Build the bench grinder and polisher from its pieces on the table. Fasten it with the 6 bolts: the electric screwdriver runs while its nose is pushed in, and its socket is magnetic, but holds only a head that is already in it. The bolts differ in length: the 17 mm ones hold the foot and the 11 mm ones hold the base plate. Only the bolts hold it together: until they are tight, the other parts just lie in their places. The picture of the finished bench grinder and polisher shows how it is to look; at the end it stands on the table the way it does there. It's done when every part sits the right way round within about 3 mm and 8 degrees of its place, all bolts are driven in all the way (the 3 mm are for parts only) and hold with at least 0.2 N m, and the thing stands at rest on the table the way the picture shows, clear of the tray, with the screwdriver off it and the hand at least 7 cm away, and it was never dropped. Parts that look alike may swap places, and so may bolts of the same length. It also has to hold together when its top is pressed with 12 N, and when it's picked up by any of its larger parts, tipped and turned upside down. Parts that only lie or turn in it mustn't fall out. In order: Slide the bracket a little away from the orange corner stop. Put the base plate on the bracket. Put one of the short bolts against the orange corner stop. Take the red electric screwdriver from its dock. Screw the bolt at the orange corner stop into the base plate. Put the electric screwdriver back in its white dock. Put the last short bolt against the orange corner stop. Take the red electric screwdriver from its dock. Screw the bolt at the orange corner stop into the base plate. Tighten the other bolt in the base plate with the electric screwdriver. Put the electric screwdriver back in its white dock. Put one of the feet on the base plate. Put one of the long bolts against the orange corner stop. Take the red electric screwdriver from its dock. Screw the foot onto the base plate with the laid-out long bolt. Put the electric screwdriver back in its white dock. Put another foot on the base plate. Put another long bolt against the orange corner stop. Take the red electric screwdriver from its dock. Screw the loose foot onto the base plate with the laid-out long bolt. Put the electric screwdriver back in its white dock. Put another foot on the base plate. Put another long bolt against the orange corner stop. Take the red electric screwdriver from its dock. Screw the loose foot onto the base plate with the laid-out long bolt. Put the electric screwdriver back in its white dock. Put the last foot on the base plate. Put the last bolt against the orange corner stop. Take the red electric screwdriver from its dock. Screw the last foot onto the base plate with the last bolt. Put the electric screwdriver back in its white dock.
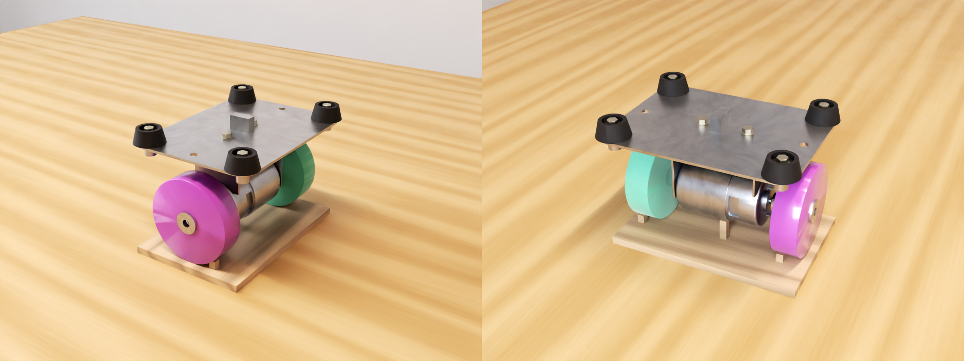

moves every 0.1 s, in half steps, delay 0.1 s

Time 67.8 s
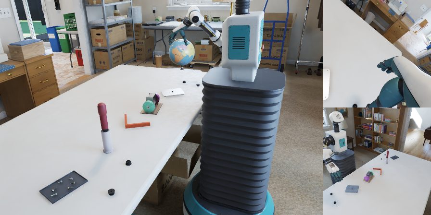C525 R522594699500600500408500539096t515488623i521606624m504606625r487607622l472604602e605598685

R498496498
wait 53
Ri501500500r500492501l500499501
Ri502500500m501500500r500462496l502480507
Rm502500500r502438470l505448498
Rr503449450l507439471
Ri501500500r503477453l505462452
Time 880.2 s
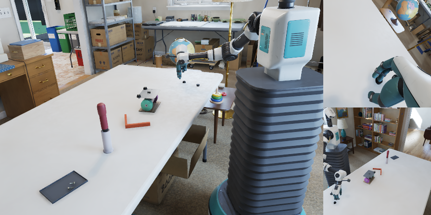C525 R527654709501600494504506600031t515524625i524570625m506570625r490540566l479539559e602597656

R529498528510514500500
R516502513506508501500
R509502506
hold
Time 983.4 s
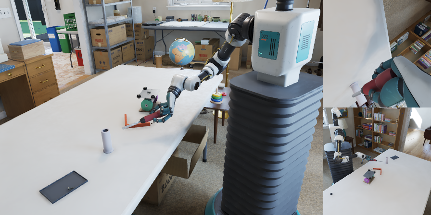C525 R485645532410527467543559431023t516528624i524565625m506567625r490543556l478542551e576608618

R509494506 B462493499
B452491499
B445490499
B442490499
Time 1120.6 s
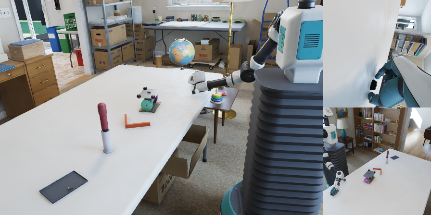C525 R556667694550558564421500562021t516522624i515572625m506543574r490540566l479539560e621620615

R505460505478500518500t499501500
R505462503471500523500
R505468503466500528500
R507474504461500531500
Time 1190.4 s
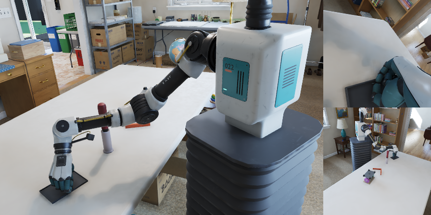C525 R409670436499600498513498401000t518538606i519555607m506543574r490540566l479539559e479610479

Rt500501500i501496501
Rt500504500i500497501
Rt500500499i500501500
Rt500503497i500499499m500500499r500500499l500500499
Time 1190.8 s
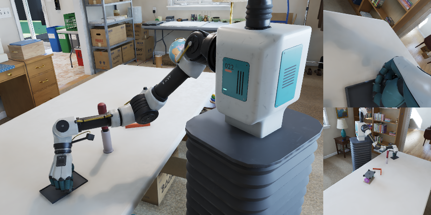C525 R409670436499600498513498401000t517538607i519552607m506543574r490540566l479539559e479610480

R502504502t500504497i500498499m500500497r500500497l500500498
Ri500497500l501500497
Rt501504498m500500497r500500497
Rm500500497r500500497l501500497
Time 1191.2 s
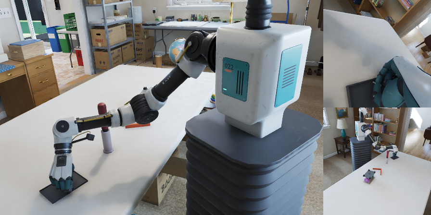C525 R409670436499600498512498401000t517539606i520551605m506544571r490540563l480539557e479610479

Rm500500497r500500497
Rm500500497r500500497l500500498
Rm500500497r500500497l500500498
Rm500500497r500501498l500501498
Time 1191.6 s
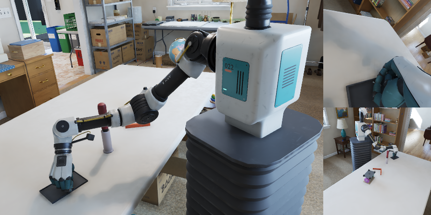C525 R409670436499600498513498401000t518539606i520551605m506544567r491540559l479539554e479610479

Rm500500497
R504500501m500500497r499501499l500501499
R504494501m500501498r499501499l500501499
R504488499t500505498
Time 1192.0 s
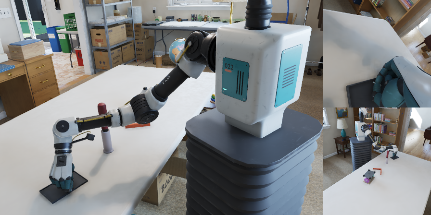C525 R409670436499600498513498401000t518539606i520551606m507544563r490541557l479540552e480610480

R502484498i500498500m500501499r500501499l500501499
R502482498r500501499
R502482498t501504498i501497499r500502499l500501499
R502500500
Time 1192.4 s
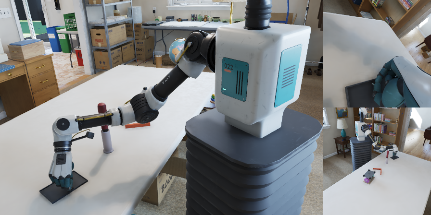C525 R409668436499600498512498401000t517540606i519551607m507545562r490542556l478542551e480609481

Rt501505498
Ri500497499
hold
Ri500496498
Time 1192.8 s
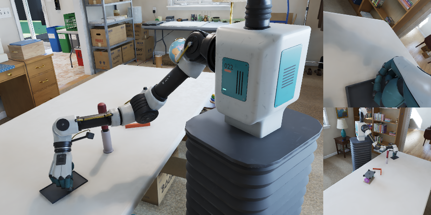C525 R409669436499600498512498401000t517541606i520551607m507545562r490543556l478542551e479609480

R504496499
R504494499
R502484498
R502474498
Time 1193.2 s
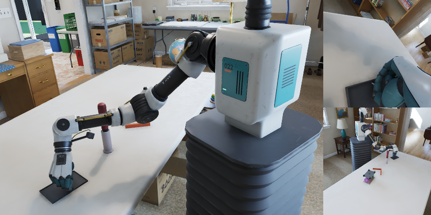C525 R409668436499600498512498401000t517540606i519551607m507545562r490543556l478542551e480609481

R502472500
R502480500
R502488500
hold
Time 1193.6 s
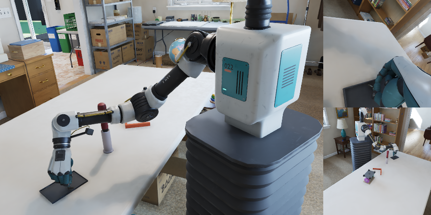C525 R409664436499600498512498401000t517540606i519551607m507545562r490543556l478542551e479609482

hold
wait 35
R500488498t500502498i500499499m500500502r500499502l500499501
R496480497500500502500t500497499i499505500m500500504r500497504l501499503
R494476499t500494500i499509501m500497508r500498508l501497506
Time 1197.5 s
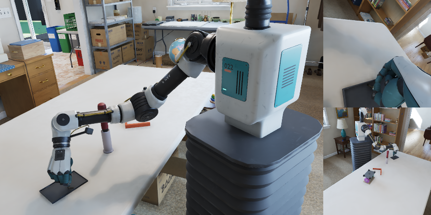C525 R409663436499600498512498401000t517540606i519553607m507545564r490541558l478541552e479608483

R494476501t500494501i499508501m500499506r500499505l500499505
R494476501l500499503
R496478501500502498500m500500502r500500502l500500502
R500486502m500499503
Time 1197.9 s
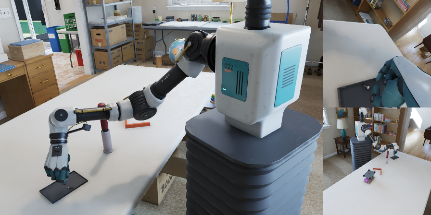C525 R407659436499600498512498401003t517534607i518560608m507543571r490540563l479539557e478607483

Rm500500502r500500502l500500502
Rm500500502r500500502
Rm500501502
hold
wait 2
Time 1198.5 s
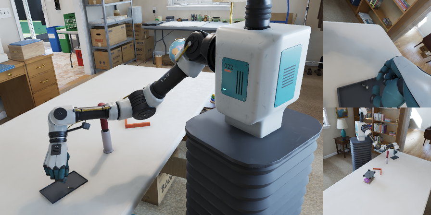C525 R407658436500600498512498401004t517533607i518561608m507544574r490540566l478539559e477607483

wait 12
R502498500
R504504501502504500500
R508514500502510500500
R512526500500518500500
R514534503500522500500
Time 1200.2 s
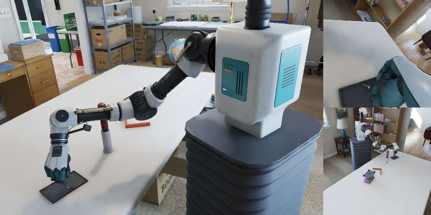C525 R408662437500600499504499400004t517533607i518561608m507544574r490540566l478539559e480608484

R512532502500518500500
R508526500500512500500
R504518499
R502510498
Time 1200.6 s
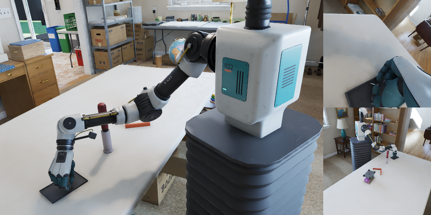C525 R409668437500600499495499400004t517533607i518561608m507544574r490540566l478539559e483611485

R502500498
hold
hold
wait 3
R502500500
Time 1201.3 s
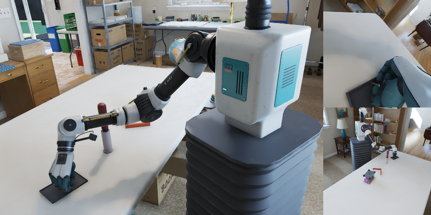C525 R409669437500600499495499400004t517533607i518561608m507544574r490540566l478539559e483611485

R502502500
R502502500
R502502500
R502504498
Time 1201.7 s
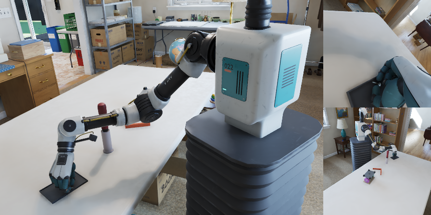C525 R409670437500600499495499400004t517533607i518560608m507544574r490540566l478539559e483611484

R502496500
hold
hold
R502496498
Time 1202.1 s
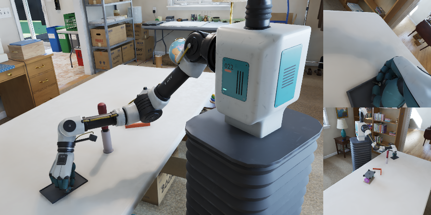C525 R409670437500600499495499400004t517533607i518560608m507544574r490540566l478539559e483611484

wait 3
R502498498
R502502498
R502504500t500505499i500495500
R504504501t500505500i500496501
Ri500496501
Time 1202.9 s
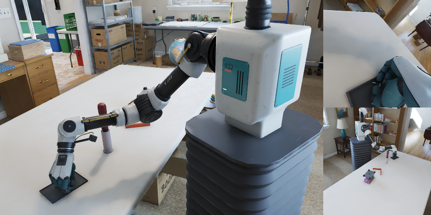C525 R409670437500600499495499400000t517536606i518558607m507544574r490540566l478539559e483611484

Ri500496501
Rt500501500i500496501
Rt500503500i500496500
Rt500504500i500499500
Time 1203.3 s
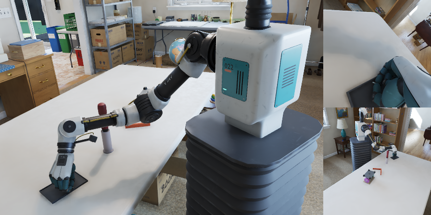C525 R409670437500600498495498400000t517539607i519553608m507544574r490540566l478539559e483611484

Rt500501499i500498499
Rt501503497i501496497m500500497r500500497l501500498
Rt501504496i501494496
Ri501494497m500500497r500500497l501500497
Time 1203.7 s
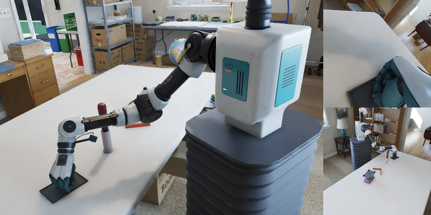C525 R409670437500600498495498400000t518539606i519553608m507544573r490540565l479539558e483611484

Rt500504498m500500497r500500497
Rm500500497r500500497l500500498
Rm500500497r500500497l500500498
Rm500500497r500500497l500501498
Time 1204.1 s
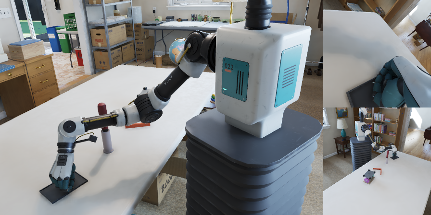C525 R409670437500600498495498400000t518539606i519553608m507544569r490540561l479539555e483611484

R504496501m500500497l500501498
R504490501m500500497r500501497l500501498
R502484500m500500497l500501498
R502480498
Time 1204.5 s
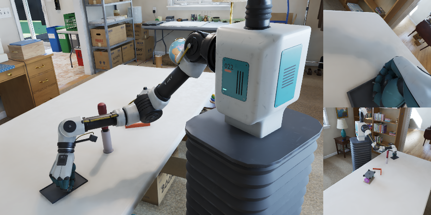C525 R409670437500600499495499400000t517539606i519553608m507544565r490541558l479540552e483611485

R502480498m500501498r499501499l500501499
R502480498
R502482500r500501499
R502484500r500502499
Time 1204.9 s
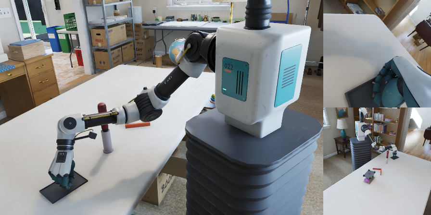C525 R409666437500600499495499400000t517539606i519553608m507545563r490542556l478542551e483610486

hold
R502492498
hold
hold
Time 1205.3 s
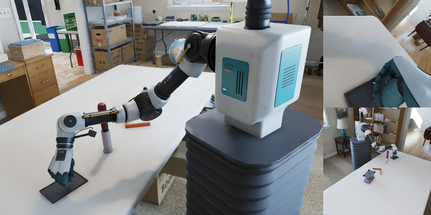C525 R409665437500600499495499400000t517539606i519553608m507545563r490543556l478542551e483610487

hold
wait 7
Ri501495496
hold
hold
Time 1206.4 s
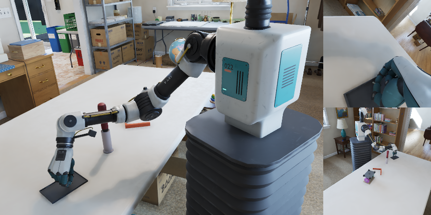C525 R409665437500600499495499400000t518539606i519553608m507545563r490543556l478542551e483610487

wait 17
Ri501494496
hold
hold
hold
hold
hold
R502490500502500502500
R506480499502502502500
R515472499503504505500
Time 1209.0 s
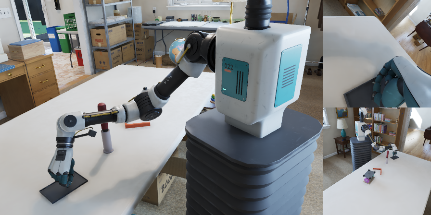C525 R409664437499600499495499400000t518539606i519553608m507545563r490543556l478542551e483610488

R525466499503504507500
R543462499503502507500
R560462496501502504500
R581476494
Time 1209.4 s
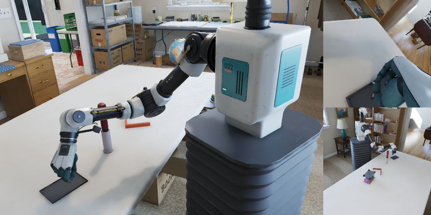C525 R415657437495600501492501400000t518539606i519553608m507545563r490543556l478542551e489609498

R593490496498498498500
R588500498497496495500
R572504498495496493500t500504499
R551506500497496493500
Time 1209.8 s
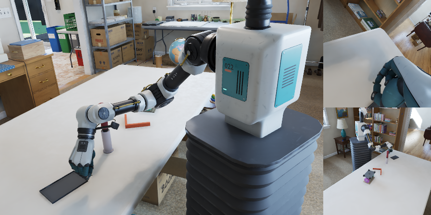C525 R433656436496600500494500400000t518539606i519553608m507545563r490543556l478542551e497606511

R535506501499498494500
R518502500
hold
hold
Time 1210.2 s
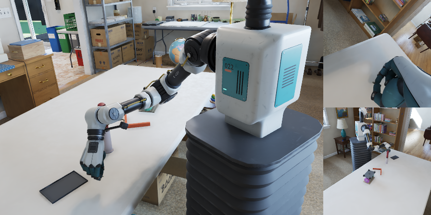C525 R439657436499600499495499400000t518539606i519553608m507545563r490543556l478542551e498604513

hold
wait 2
B496500500
B487499500
B476497500
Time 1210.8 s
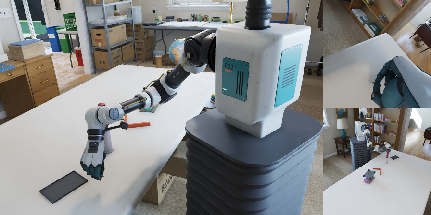C525 R440657437500600499495499400000t518539606i519553608m507545563r490543556l478542551e500604515

B465496500
B455495500
B447495500
B441494500
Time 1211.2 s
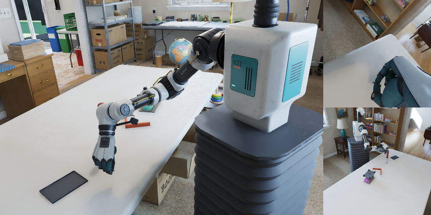C525 R452657448499600499495499400000t518539606i519553608m507545563r490543556l478542551e513604528

B436493500
B435493500
B433494499
B435494499
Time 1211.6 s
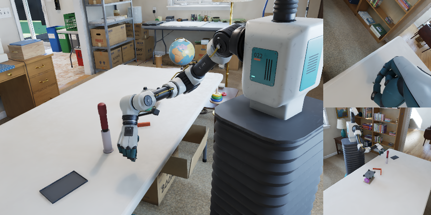C525 R472657467499600499495499400000t518539606i519553608m507545563r490543556l478542551e534604547

B439494500
B445494500
B451494500
B459496500
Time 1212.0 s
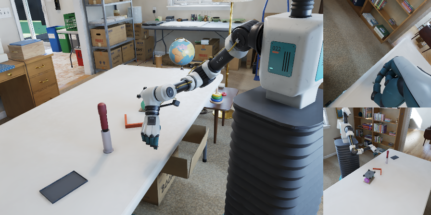C525 R492657485499600499495499400000t518539606i519553608m507545563r490543556l478542551e552605563

B468497500
B479498500
B491499500
hold
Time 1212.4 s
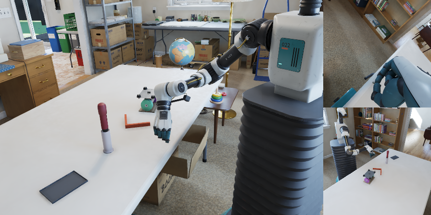C525 R501657494499600499495499400000t518539606i519553608m507545563r490543556l478542551e560605570

hold
hold
hold
hold
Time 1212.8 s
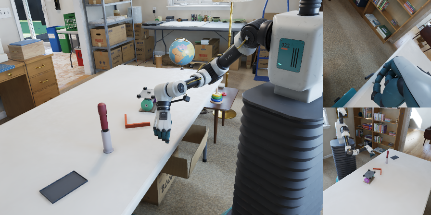C525 R500657493499600499495499400000t518539606i519553608m507545563r490543556l478542551e559604570

hold
hold
hold
hold
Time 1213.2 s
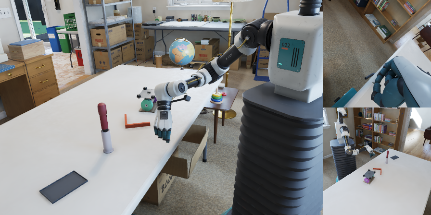C525 R500657493499600499495499400000t518539606i519553608m507545563r490543556l478542551e559604570

hold
hold
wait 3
R500498502502504498500
R501498506505506497500
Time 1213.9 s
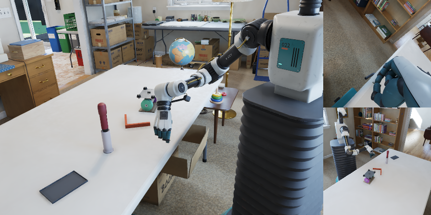C525 R500657494500600500494500400000t518539606i519553608m507545563r490543556l478542551e559604570

R500500512507512493500
R498502518510518492500
R497504524512524490500
R497502526515526489500
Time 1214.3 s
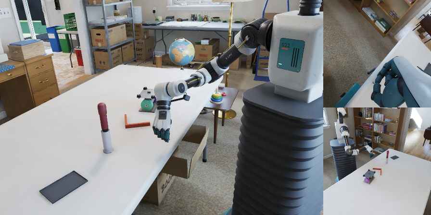C525 R500658498506600506482507402000t518539606i519553608m507545563r490543556l478542551e559603571

R496502528517530487500
R494502527517532487500
R494502529515532489500
R494500529514532491500
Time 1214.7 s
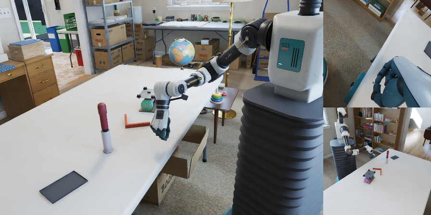C525 R499659504517597514462520410000t518539606i519553608m507545563r490543556l478542551e559603572

R496500530516532493500
R496502528514534493500
R495502525514534493500
R494500527513534495500
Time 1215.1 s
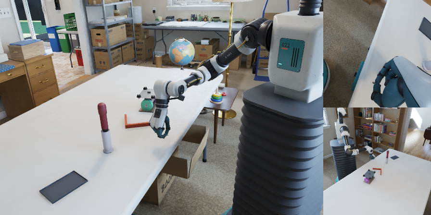C525 R498659511527595518442531424000t518539606i519553608m507545563r490543556l478542551e559601573

R492500527513534495500
R494500527513534497500
R492500527511536498500
R492498527511534498500
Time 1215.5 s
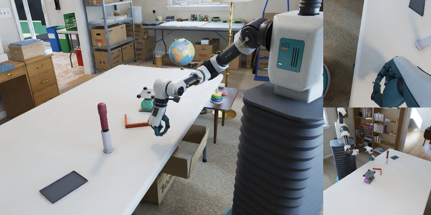C525 R497660517535592518426539444000t518539606i519553608m507545563r490543556l478542551e559600574

R492500527513536498500
R493500525512536500500
R493500525510534500500
R492500527510534502500
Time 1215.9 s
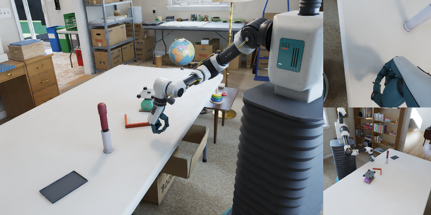C525 R495660523540591515415542468000t518539606i519553608m507545563r490543556l478542551e559600575

R492500527510536502500
R492500527509536504500
R491498527509536504500
R491498527509536504500
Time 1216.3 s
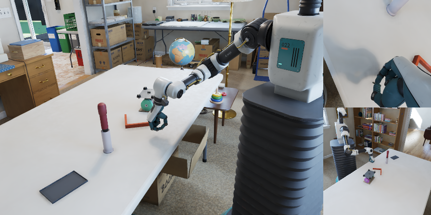C525 R494661529541591510409542494000t518539606i519553608m507545563r490543556l478542551e560599576

R491498527509536506500
R492498527509534508500
R492498527509534508500
R492498529509534508500
